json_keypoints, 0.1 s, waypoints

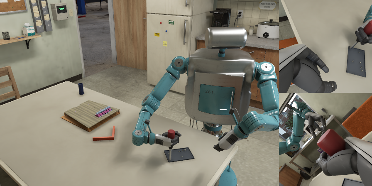R 448 -162 141, -76 65 -3, 65 76 -8, 0, tips 35 65 102, 20 39 66, 5 39 65. L 510 35 178, -66 -34 -68, -74 44 50, 14, tips 15 -26 124, 15 -68 125, 7 -44 74. Base. Camera 1512 1 899, -85 -31 -43, -33 94 -3
{"right": {"points": [539.5, -239.4, 144.1, 441.6, -169.2, 141.6, 454.6, -154.1, 140.0], "thumb": [34.6, 64.8, 102.3], "index": [20.0, 38.9, 66.2], "middle": [5.3, 38.8, 65.4]}, "left": {"points": [588.9, 75.1, 259.6, 497.4, 42.4, 187.1, 523.0, 27.3, 169.8], "thumb": [15.0, -26.2, 124.3], "index": [15.1, -67.7, 124.9], "middle": [6.5, -43.6, 74.0]}, "base": [0.0, 0.0, 0.000]}

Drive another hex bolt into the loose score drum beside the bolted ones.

{"right": {"points": [543.9, -241.5, 142.6, 446.8, -170.4, 140.6, 459.9, -155.3, 139.0], "thumb": [33.8, 65.4, 101.8], "index": [21.2, 47.9, 58.2], "middle": [4.7, 46.9, 57.5]}, "left": {"points": [588.7, 76.0, 259.3, 497.3, 42.9, 186.8, 522.8, 27.8, 169.6], "thumb": [15.2, -26.7, 124.3], "index": [15.2, -66.6, 124.9], "middle": [6.5, -43.6, 74.1]}, "base": [-0.1, -0.3, 0.000]}
